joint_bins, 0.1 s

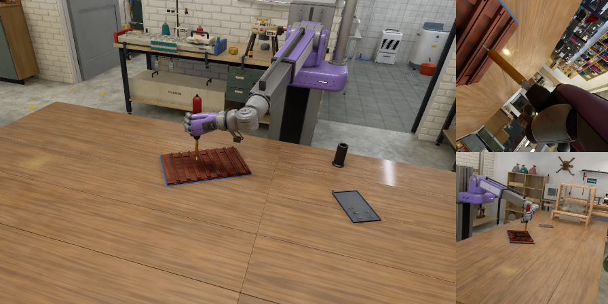R joints 10 77 224 -80 -77 5, 697 -343 180, -59 -80 -10, 80 -56 -20, 0, tips 36 64 103, 19 31 73, 5 29 74, -8 26 68, -20 28 66. Torso joints 655. Base. Camera 1623 38 663, -83 -20 -52, -27 96 5

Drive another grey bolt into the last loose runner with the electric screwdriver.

134 128 133 128 125 129 0 128 128 128 128 128 128 128 128 128 128 128 128 128 128 128 128 128 128 128
